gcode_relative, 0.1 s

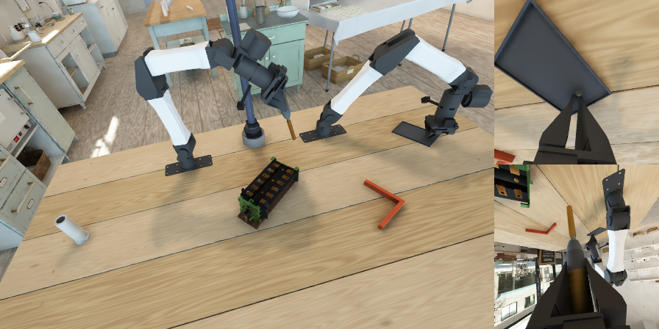R 180 78 261, 23 77 -60, -96 29 0, 30. L 236 664 16, 14 -6 -99, 41 91 0, 11. Camera 820 -148 682, -70 9 -70, 23 97 -11

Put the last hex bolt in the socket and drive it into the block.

T1 G91 G1 X0.0 Y0.0 Z0.0 A0.0 B0.0 C0.0 S24.9
T2 G91 G1 X-0.4 Y-0.7 Z0.0 A0.0 B0.0 C0.0 S5.4
